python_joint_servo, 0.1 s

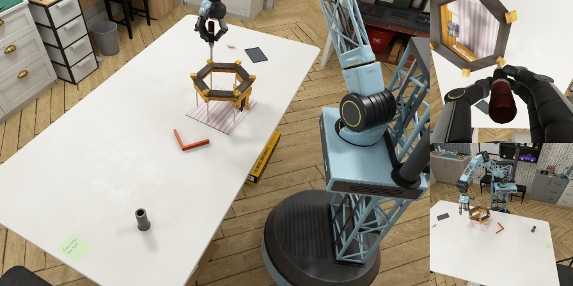R joints 60 41 34 77 -22 66 -9, 665 -500 334, 5 -1 -100, 96 -28 5, 14, tips 0 -23 174, 30 11 175, 0 14 177, -30 95 176. Torso joints 505. Base. Camera 464 934 1154, 9 -67 -73, -99 -13 0
arm.servo_j([1.053, 0.712, 0.588, 1.345, -0.383, 1.154, -0.158])
arm.gripper.move(0.014)
arm.move_thumb(0.000, -0.023, 0.174)
arm.move_index(0.030, 0.011, 0.175)
arm.move_middle(0.000, 0.014, 0.177)
arm.move_ring(-0.030, 0.095, 0.176)
torso.move(0.505)
base.move(0.000, 0.000, 0.000)

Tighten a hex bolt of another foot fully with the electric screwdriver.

arm.servo_j([1.052, 0.715, 0.586, 1.346, -0.384, 1.151, -0.157])
arm.gripper.move(0.001)
arm.move_thumb(0.000, -0.004, 0.165)
arm.move_index(0.030, -0.002, 0.170)
arm.move_middle(0.000, -0.003, 0.170)
